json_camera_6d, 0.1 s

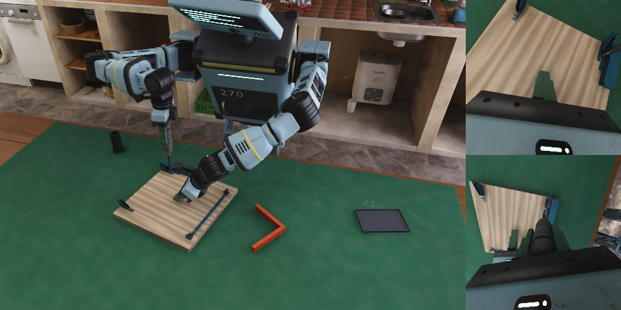R -230 -64 1252, -2 79 61, 10 -61 79, 35. L -187 143 1233, -63 49 60, 28 -58 76, 0. Base. Camera 889, -1 -80 -60
{"right": {"position": [-0.230, -0.064, 1.252], "rotation": [-0.994, -0.079, 0.069, 0.103, -0.605, 0.789], "gripper": 0.035}, "left": {"position": [-0.187, 0.143, 1.233], "rotation": [-0.724, -0.652, -0.227, 0.282, -0.579, 0.765], "gripper": 0.000}, "base": [0.000, 0.000, 0.000]}

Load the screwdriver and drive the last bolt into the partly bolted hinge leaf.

{"right": {"position": [-0.230, -0.063, 1.253], "rotation": [-0.994, -0.080, 0.069, 0.104, -0.606, 0.789], "gripper": 0.025}, "left": {"position": [-0.187, 0.144, 1.235], "rotation": [-0.723, -0.652, -0.228, 0.282, -0.579, 0.765], "gripper": 0.000}, "base": [0.000, 0.000, 0.000]}
